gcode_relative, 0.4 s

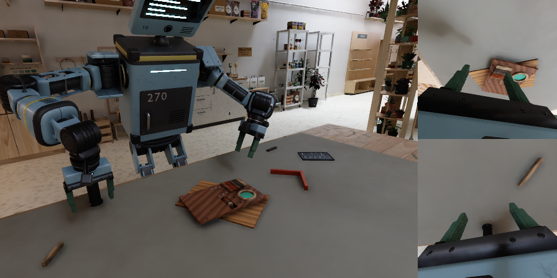R 459 -412 100, -18 -2 -98, 10 -99 0, 90. L 473 156 120, -2 -39 -92, 100 -7 0, 74. Base. Camera 1143 -446 472, -80 51 -31, 55 83 -3

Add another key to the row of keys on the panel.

T1 G91 G1 X8.0 Y-21.3 Z-3.6 A-0.2 B3.0 C-22.3 S90.3
T2 G91 G1 X-21.5 Y85.3 Z0.8 A11.2 B-0.7 C-0.4 S74.2
